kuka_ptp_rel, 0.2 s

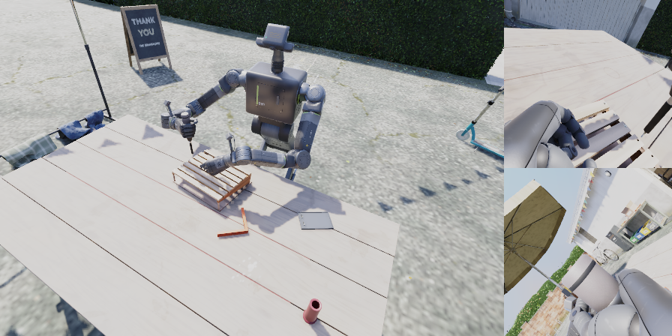R joints 18 47 -5 99 143 -63 12, 417 -211 296, -38 92 12, 92 36 12, 0, tips 36 63 103, 20 35 71, 6 34 71, -9 30 67, -21 29 66. L joints 47 6 -44 83 66 -62 33, 473 -141 131, -44 -65 -62, -86 51 9, 5, tips 17 -33 106, 18 -61 108, 6 -43 74, -10 -40 66, -22 -39 59. Torso joints 269. Base. Camera 1292 431 948, -70 -29 -65, -42 90 5

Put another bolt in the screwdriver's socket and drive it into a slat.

R: PTP_REL {A1 -1.30, A2 0.12, A3 1.24, A4 -1.91, A5 0.30, A6 -2.34, A7 -1.83}
R: SET_middle({middle_x -1.0, middle_y 0.1, middle_z -0.2})
L: PTP_REL {A1 3.88, A2 -5.57, A3 -2.86, A4 -6.61, A5 -1.22, A6 0.06, A7 -2.01}
L: GRIP(4.7)
